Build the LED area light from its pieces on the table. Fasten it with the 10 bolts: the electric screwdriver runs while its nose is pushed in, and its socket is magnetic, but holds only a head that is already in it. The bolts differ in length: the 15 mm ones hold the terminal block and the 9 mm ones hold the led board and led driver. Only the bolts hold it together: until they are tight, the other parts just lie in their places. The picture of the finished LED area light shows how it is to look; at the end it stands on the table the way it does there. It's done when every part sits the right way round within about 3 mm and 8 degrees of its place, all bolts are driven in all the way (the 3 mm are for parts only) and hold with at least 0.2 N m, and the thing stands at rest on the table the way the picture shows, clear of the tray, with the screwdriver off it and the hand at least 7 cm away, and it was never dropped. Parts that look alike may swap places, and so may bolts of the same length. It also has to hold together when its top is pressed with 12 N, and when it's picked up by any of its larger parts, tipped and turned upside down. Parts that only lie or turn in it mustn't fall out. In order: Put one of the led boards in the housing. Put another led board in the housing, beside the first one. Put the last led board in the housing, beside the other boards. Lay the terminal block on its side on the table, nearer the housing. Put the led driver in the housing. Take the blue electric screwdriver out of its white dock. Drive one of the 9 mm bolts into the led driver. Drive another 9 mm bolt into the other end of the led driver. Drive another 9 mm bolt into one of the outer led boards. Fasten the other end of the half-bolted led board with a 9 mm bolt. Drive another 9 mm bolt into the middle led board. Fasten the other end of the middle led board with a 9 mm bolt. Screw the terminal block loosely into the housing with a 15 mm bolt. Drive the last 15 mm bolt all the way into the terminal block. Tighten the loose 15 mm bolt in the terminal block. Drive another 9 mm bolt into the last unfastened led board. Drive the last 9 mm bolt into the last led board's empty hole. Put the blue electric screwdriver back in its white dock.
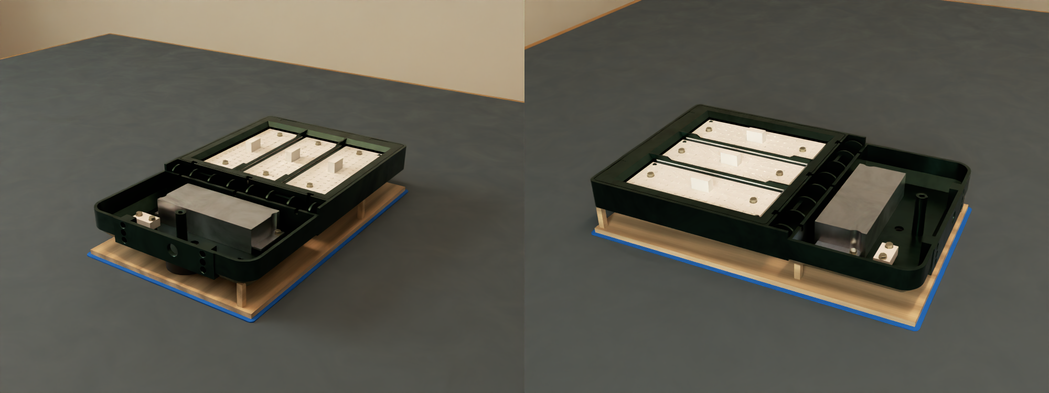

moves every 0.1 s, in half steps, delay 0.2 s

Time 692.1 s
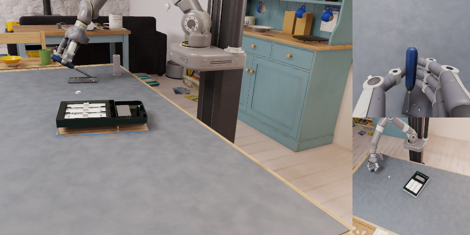C522 R364595657457587475465509593021t500476675i530520678m500520678r470520678e462468665

R488516516507518488500
R495512510505510494500
R500512506501506498500
R501512502
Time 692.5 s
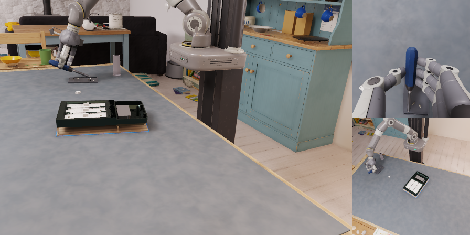C522 R360600662465593486482508598021t500476675i530520678m500520678r470520678e456472657

R500512500502500499500
R502512499
R502508499
hold
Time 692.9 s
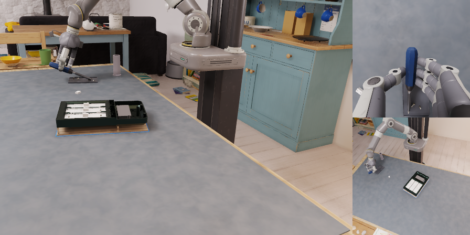C522 R360603662466593487484507598021t500476675i530520678m500520678r470520678e454474656

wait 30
Rm500490497
hold
hold
hold
hold
hold
hold
R502500501
R506502500
R510502499
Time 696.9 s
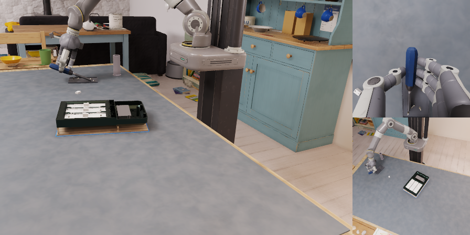C522 R360604662466593488484507598021t500476675i530520678m500520678r470520678e454474656

R515500500498500499500
R515500500
R513500502
R513500502
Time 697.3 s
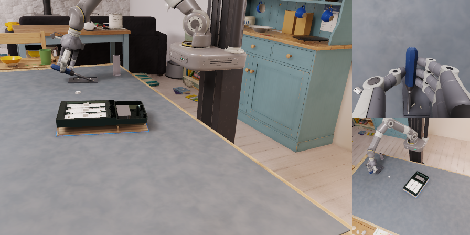C522 R363605662466593487484508598021t500476675i530520678m500520678r470520678e455473657

R511500503r500490497
R509500503
R509500501
Rt500518493
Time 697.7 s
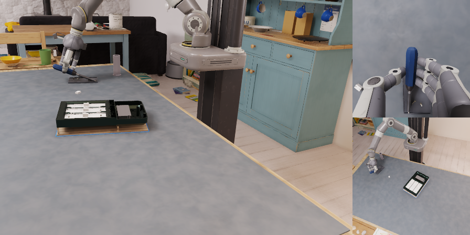C522 R365605663466593487484508598021t500476675i530520678m500520678r470520678e456472658

hold
hold
hold
hold
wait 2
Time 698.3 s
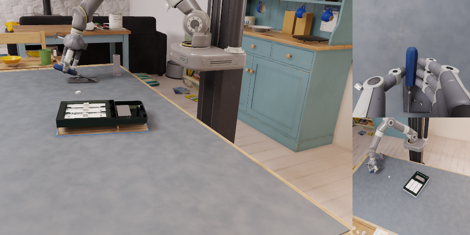C522 R365605663466593487484508598021t500476675i530520678m500520678r470520678e456472658

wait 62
R502498499
R497486497500498500500
R492472488499496498500
R499466461497486497500
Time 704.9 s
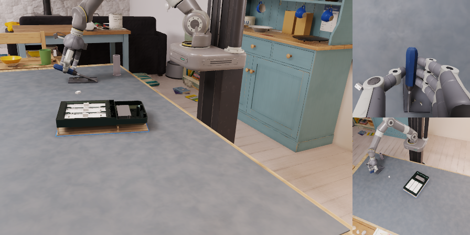C522 R365604662466593486484509598021t500476675i530520678m500520678r470521678e457472658

R509470434492476494500
R517472419487470491500
R517472413487466491500
R521472410485466492500
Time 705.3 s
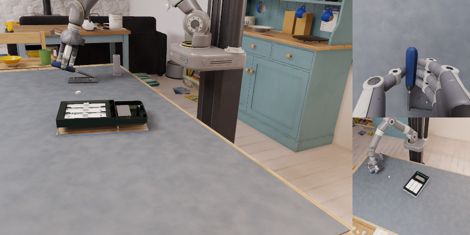C522 R367597650473593476469515594021t500476675i530520678m500520678r470521678e458470657

R521472406484466495500
R522472408482466495500
R524474407482466495500e496508514
R524476407480466498500
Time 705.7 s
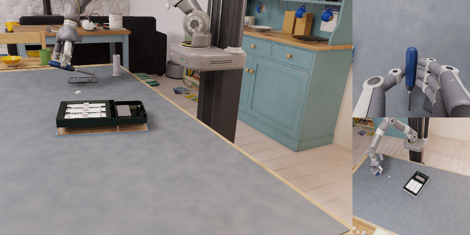C522 R372591630486591461447526580021t500476675i530520678m500520678r470521678e459469657

R526476408479466498500
R528474406477466501500
R528474406475468501500r500489496
R528472408473468502500
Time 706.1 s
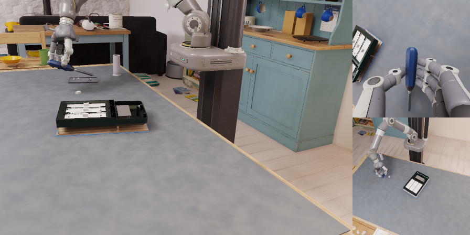C522 R377586609499584445428537559021t500476675i530520678m500520678r470521679e457472659

R528472408474468504500
R531474409472470504500
R533472410470472505500
R534472412469472507500
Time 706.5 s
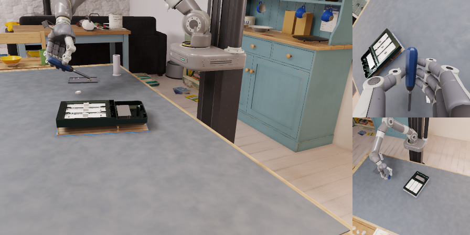C522 R384580588512572431416544532021t500476675i530520678m500520678r470521678e453475660

R533474415469472509500
R531476417467474510500
R531476424467478510500
R528476429467480510500
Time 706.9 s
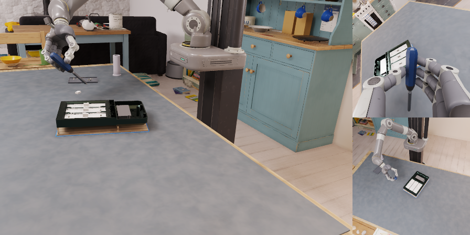C522 R391575568524555420409542502021t500476675i530520678m500520678r470521678e448482662

R525476432467480510500
R524478434467482510500e469554516
R525476438466486510500m500490496
R528476439466486512500
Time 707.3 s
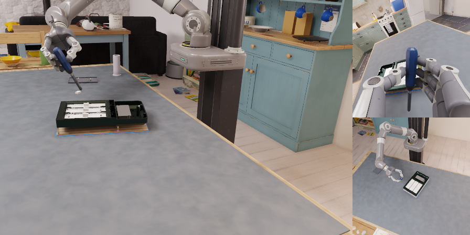C522 R397570552533537413408532479021t500476675i530520678m500520678r470521678e442492664

R526478440466488512500
R524486442466490512500
R520494448466492512500
R516500455469494509500
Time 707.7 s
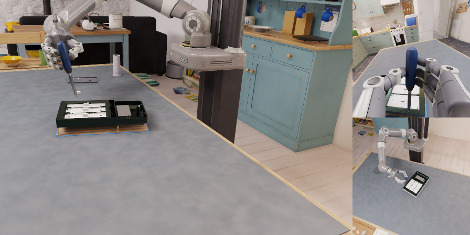C522 R403565538539518410408516463021t500476675i530520678m500520678r470520678e436504665

R514504464475496508500
R511506476481498506500
R507508483489498503500
R503514491494500502500
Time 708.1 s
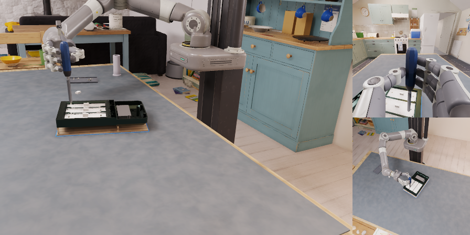C522 R406565529542502409409502458021t500476675i530520678m500520678r470520678e432518664

R501514498
R501508502
hold
R500500500
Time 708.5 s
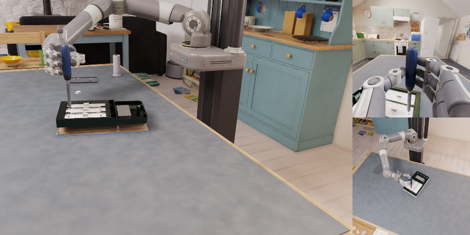C522 R406568528542500409409500458021t500476675i530520678m500520678r470520678e431521663

hold
hold
hold
hold
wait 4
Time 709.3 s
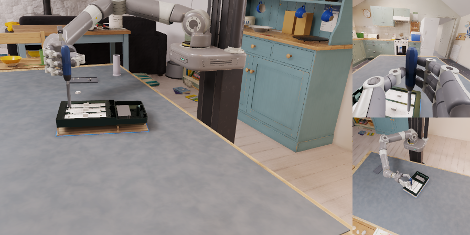C522 R406568528542500409409500458021t500476675i530520678m500520678r470520678e431521663

hold
hold
hold
hold
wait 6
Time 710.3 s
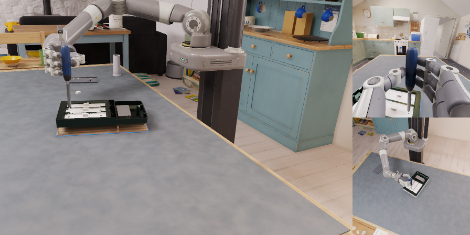C522 R406568528542500409409500458021t500476675i530520678m500520678r470520678e431521663

hold
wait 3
Ri500489496
hold
hold
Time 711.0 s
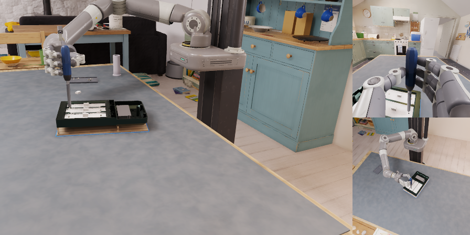C522 R406568528542500409409500458021t500476675i530520678m500520678r470520678e431521663

hold
hold
hold
hold
hold
hold
Rm500490497
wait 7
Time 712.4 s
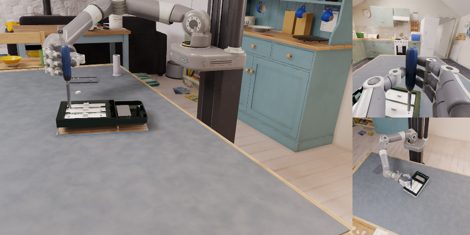C522 R406568528542500409409500458021t500476675i530520678m500520678r470520678e431521663

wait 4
R500502500
R500506500
R500506500500498500500
R499506502
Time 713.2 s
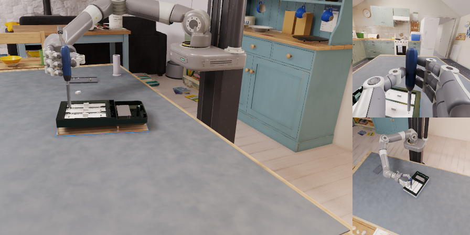C522 R406569528542500409409500458021t500476675i530520678m500520678r470520678e431522663

hold
hold
hold
hold
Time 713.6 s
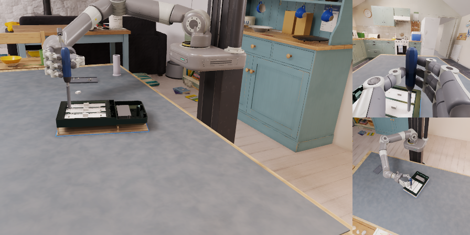C522 R406570528543500410410500457021t500476675i530520678m500520678r470520678e430522662

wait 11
R502502499
R501508498
R501508498
hold
hold
hold
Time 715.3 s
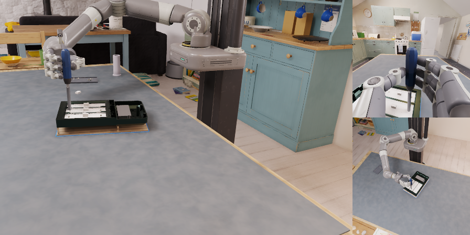C522 R406572528543500410410500457021t500476675i530520678m500520678r470520678e430523662

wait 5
R501504502
R501510502
R500512500
R500514500
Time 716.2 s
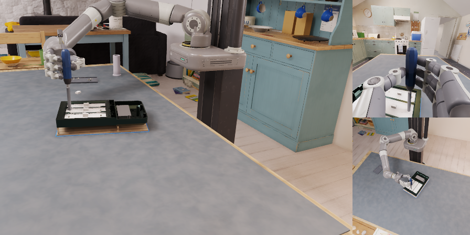C522 R406572528543500410410500457021t500476675i530520678m500520678r470520678e430524662

R500512500500500500500
hold
hold
R500510500
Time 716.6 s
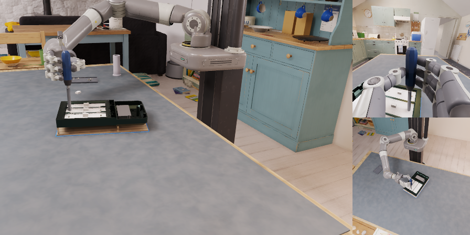C522 R406573528543500410410500457021t500476675i530520678m500520678r470520678e430525662

hold
R500510500
hold
R500512500
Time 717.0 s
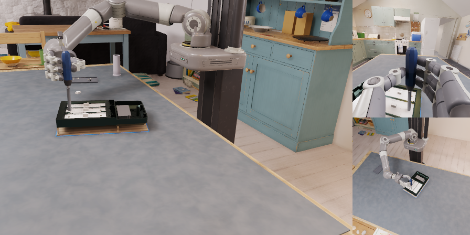C522 R406573528543500410410500457021t500476675i530520678m500520678r470520678e430525662

hold
hold
hold
hold
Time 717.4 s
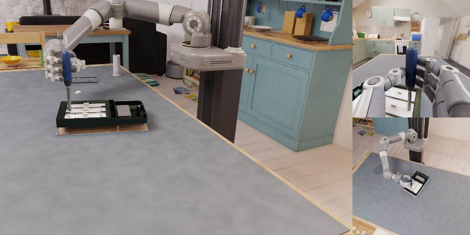C522 R406573528543500410410500457021t500476675i530520678m500520678r470520678e430525662

hold
R499510498
hold
R500512500
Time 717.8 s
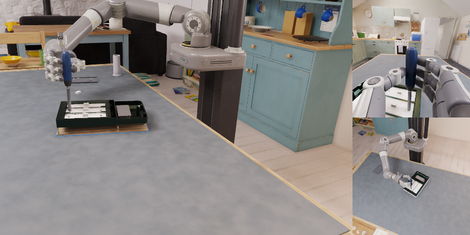C522 R406573528543500410410500457021t500476675i530520678m500520678r470520678e430525662

hold
R500510500
hold
R500510500
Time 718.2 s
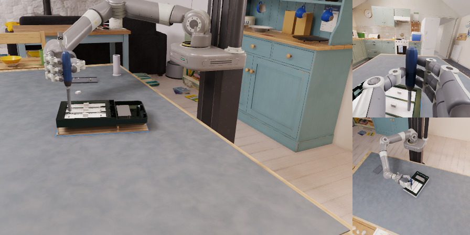C522 R406574528543500410410500457021t500476675i530520678m500520678r470520678e430526662

R500512500
hold
hold
hold
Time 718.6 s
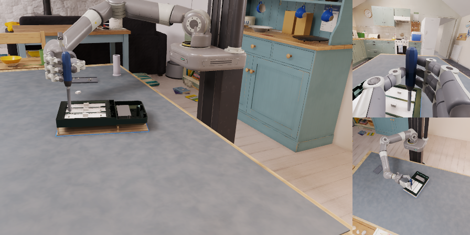C522 R406574528543499410410500457021t500476675i530520678m500520678r470520678e430526662

hold
R500512500
hold
hold
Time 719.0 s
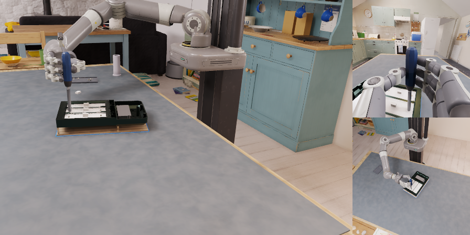C522 R406574528543500410410500457021t500476675i530520678m500520678r470520678e430526662

hold
hold
Rm500488496r500487495
Ri500485494m500486495r500485494
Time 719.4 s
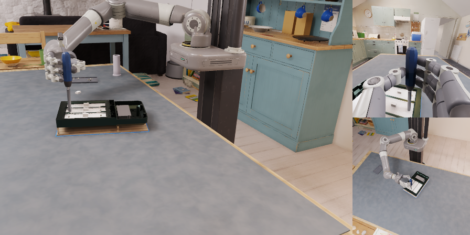C522 R407574528543499410410500457021t500478674i530522679m500522679r470522679e430526662

Rt500518493i500487495r500486495
Rm500488496r500487496
Re501486489
Rt500519493
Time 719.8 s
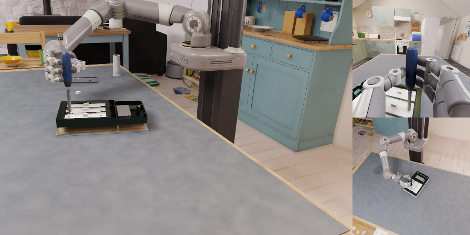C522 R407574528543499410410500457021t500476675i530520678m500521678r470521678e430526662

hold
hold
Ri500488496
hold
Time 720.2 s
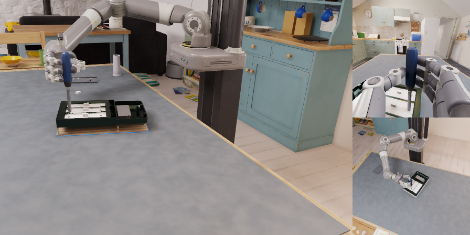C522 R406574528543499410410500457021t500476675i530520678m500521678r470521678e430524660

Rm500489496r500488496
hold
hold
hold
